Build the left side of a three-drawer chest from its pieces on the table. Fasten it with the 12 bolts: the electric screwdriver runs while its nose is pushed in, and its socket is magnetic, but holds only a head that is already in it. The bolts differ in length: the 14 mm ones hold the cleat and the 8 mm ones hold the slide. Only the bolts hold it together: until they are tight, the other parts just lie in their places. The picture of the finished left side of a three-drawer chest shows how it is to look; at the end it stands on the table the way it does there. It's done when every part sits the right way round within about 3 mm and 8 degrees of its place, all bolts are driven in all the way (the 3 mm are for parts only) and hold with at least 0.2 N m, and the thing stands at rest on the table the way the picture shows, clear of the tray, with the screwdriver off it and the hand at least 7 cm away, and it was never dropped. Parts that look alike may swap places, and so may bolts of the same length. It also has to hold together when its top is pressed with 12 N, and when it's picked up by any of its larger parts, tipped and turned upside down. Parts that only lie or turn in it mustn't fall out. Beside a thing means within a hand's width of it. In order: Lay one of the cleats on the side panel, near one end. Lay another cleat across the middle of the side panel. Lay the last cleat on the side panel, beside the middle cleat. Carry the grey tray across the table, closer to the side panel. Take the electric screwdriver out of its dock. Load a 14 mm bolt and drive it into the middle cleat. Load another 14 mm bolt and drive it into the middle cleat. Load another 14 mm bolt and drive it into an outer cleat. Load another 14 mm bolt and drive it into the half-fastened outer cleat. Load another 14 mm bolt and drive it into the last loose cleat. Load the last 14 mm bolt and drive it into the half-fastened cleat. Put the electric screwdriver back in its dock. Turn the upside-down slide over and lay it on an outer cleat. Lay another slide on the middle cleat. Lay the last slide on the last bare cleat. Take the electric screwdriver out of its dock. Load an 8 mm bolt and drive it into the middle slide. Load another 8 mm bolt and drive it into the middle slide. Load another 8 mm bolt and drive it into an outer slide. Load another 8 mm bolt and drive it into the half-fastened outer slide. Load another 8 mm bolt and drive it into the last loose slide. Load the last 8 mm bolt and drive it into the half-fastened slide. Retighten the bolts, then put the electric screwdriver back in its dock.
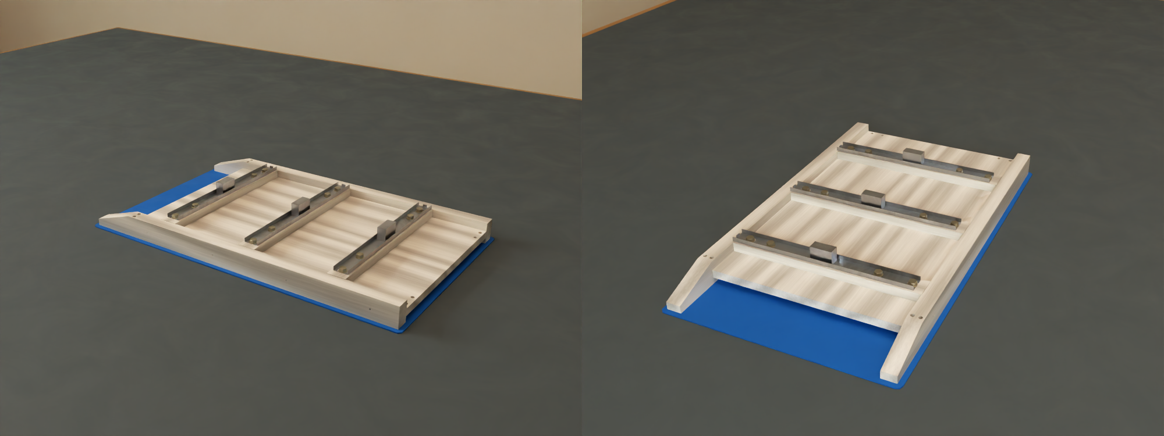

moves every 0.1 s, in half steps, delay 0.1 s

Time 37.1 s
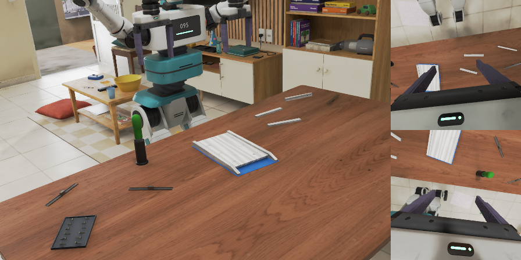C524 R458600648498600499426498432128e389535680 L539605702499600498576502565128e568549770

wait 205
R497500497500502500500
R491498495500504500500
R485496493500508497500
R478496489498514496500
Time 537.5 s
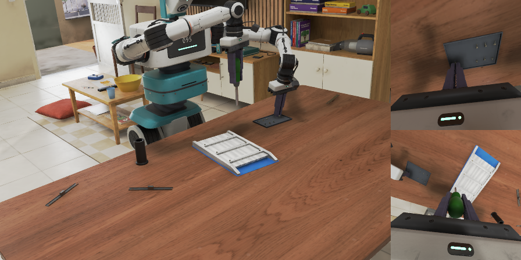C524 R534624641498600499442498419034e466570610 L582684702490597522413502451004e592606763

L500502500479500488500
L500502500480500489500
L499502502485500493500
L498500499489500494500
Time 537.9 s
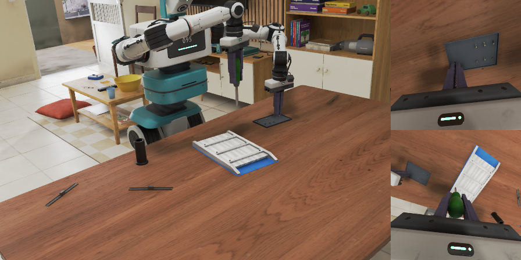C524 R534624641498600499442498419034e466570610 L582685702499600507413502450004e590604772

L501500498
L501500498497500500500
L501502498
L500504500
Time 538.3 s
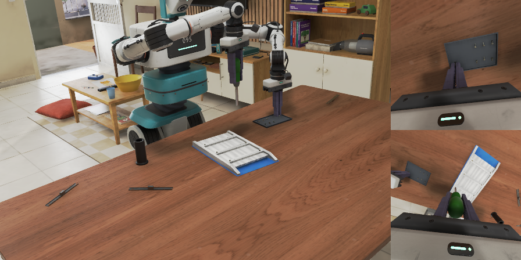C524 R534624641498600499442498419034e466570610 L582685702501600502413502450004e589604776

L500504500
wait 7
L500504500500500500497
hold
hold
hold
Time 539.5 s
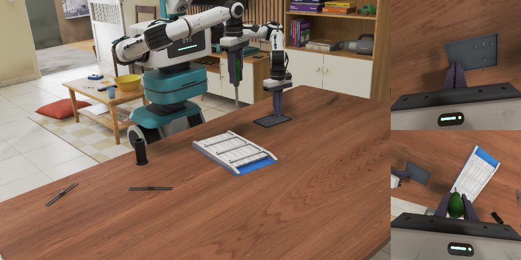C524 R534624641498600499442498419034e466570610 L582685702501600501413502450002e589604776

hold
hold
L499504502500500500508
hold
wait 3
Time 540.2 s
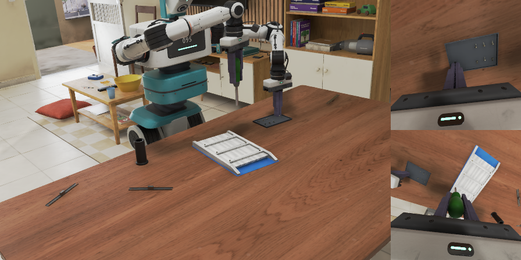C524 R534624641498600499442498419034e466570610 L582685702501600501413502450002e589604776

hold
hold
L500504500500500500508
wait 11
R503498503 L499500502500500500490
R508498506 L499490502
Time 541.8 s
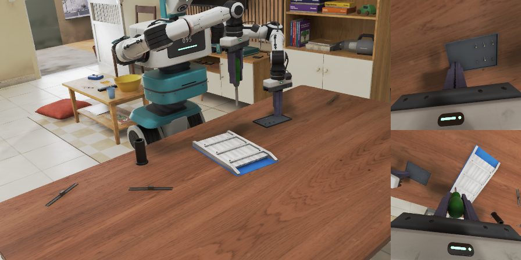C524 R534624641498600499442498419034e466570610 L582685702501600501413502450002e589604776

R515498513 L500472500
R528498523 L500446500499496502500
R537504531 L494438498496484505500
R542516534 L490456490494462508500
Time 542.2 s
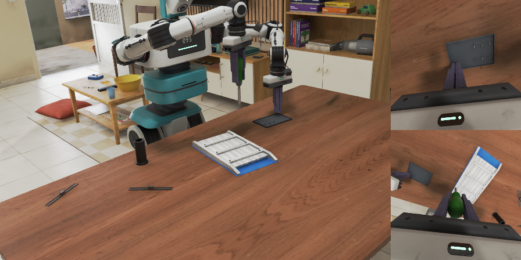C524 R537624644498600499442498419034e470570613 L582678702501600501414501449002e588602777

R537528531 L487480484493446512500
R523538519 L487492481490440515500
R512538510 L487496481489440517500
R506528505 L487498481492440516500
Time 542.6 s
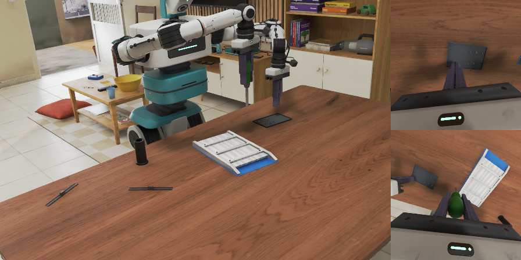C524 R545630650498600499441498419034e477573618 L580672699494600494438491422002e588600780

R503516500 L487498481493442518500
L487496481493442521500
R498500499 L486496483494442523500
L487496481495442525500
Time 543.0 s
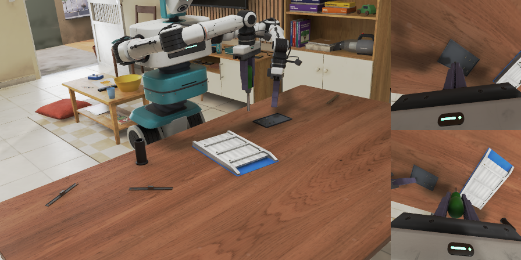C524 R546634650498600499442498419034e478575618 L577672695486598484475481405002e586600783

L487496481498444524500
L486496483500444526500
L486494483500444528500
L486494483501446530500
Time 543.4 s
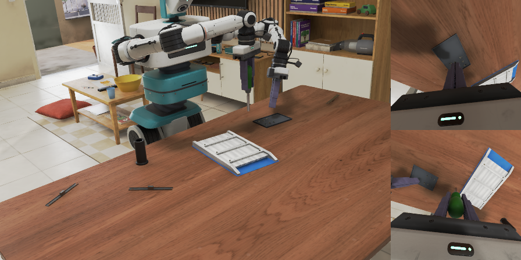C524 R546634650498600499442498419034e477575618 L574671691477593473527479406002e585600785

L488496483501448530500
L487496481503448531500
L487496481505448535500
L487496481505448535500
